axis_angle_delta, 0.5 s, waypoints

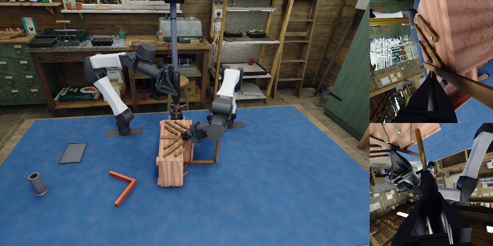R 228 -29 315, 47 83 -30, -87 50 0, 35. L 348 -13 174, -27 -84 -46, 45 31 -84, 3. Camera 1113 -134 744, -82 14 -55, 15 99 2

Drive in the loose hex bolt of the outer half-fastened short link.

right position: -0.3 0.0 -0.7; rotation: -0.86 0.49 -0.16 0.7; gripper: 2.5
left position: 0.0 0.0 0.0; rotation: 0.64 -0.48 -0.60 0.1; gripper: 0.4
